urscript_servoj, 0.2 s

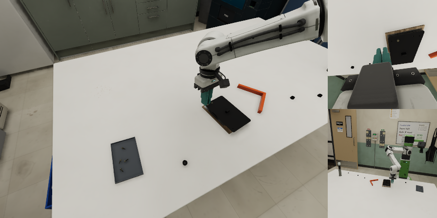R joints 54 101 -121 101 105 -68 33, 799 -165 74, -21 -2 -98, 10 -100 -1, 6. Torso joints 377. Base. Head -25 52. Camera 510 163 531, 56 -26 -79, -42 -91 0
servoj([0.9338, 1.7682, -2.1075, 1.7680, 1.8289, -1.1837, 0.5839])
rq_move(238)
set_torso([0.377])
set_base([0.000, 0.000, 0.0000])
set_head([-0.4361, 0.9072])

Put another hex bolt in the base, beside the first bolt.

servoj([0.8751, 1.7155, -2.1240, 1.5124, 1.9217, -1.3477, 0.3802])
rq_move(245)
set_torso([0.375])
set_base([0.000, 0.000, -0.0001])
set_head([-0.4351, 0.9080])
